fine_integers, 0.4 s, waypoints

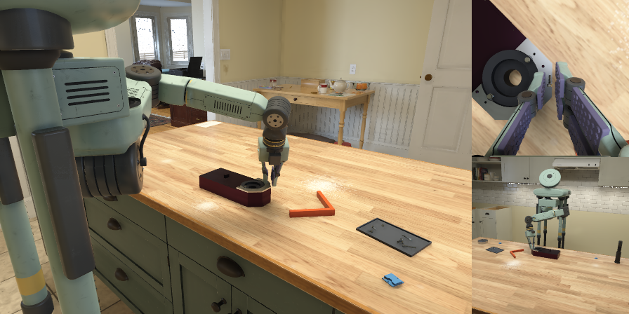R 755 48 836, 29 29 -91, 71 -70 0, 12. Base. Camera -4 -515 1222, 69 65 -32, 68 -73 -1
75471,4755,83552,-27027,-11290,-5715,1217,0,0,0

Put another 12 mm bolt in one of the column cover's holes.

75089,4383,83431,-24948,-10403,-9465,1217,1,8,1
